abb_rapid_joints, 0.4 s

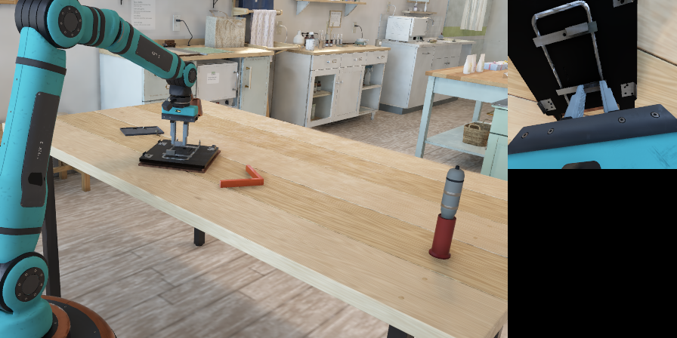R joints -15 12 101 0 67 -18, 726 184 809, -1 0 -100, -55 83 0, 27. Base. Camera -366 -1097 1297, 72 62 -32, 67 -74 7
MoveAbsJ [-15.5,12.0,101.4,0.0,67.1,-18.0], vmax, fine, tool0;
g_MoveTo 27.5;
Set_base [0.0,0.0,0.0];

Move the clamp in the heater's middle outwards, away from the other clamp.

MoveAbsJ [-15.5,12.2,101.7,-0.1,66.5,-17.9], vmax, fine, tool0;
g_MoveTo 0.5;
Set_base [0.0,-0.1,0.0];
